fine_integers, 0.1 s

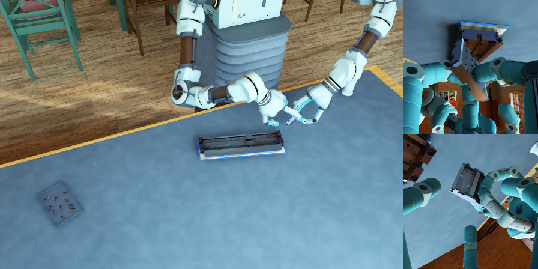R 491 -35 129, 0 69 -73, -1 73 69, 77, tips 0 -46 146, 40 23 146, -41 23 146. L 490 13 94, -1 -70 -72, 89 32 -32, 2, tips 0 11 130, 6 -5 129, -6 -5 129. Base. Camera 1216 -636 986, -63 24 -73, 36 93 0
49080,-3495,12878,-56,29156,11562,7686,0,-4628,14628,4010,2328,14610,-4059,2299,14630,48979,1315,9431,13592,22116,-9064,175,0,1133,13047,570,-474,12911,-635,-469,12875,0,0,0

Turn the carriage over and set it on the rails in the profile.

49067,-3470,12887,-55,29161,11552,7727,0,-4656,14631,4049,2337,14613,-4098,2308,14633,49009,1134,9298,16686,18914,-7712,0,0,-65,12231,-416,219,12001,274,626,11763,5,0,4
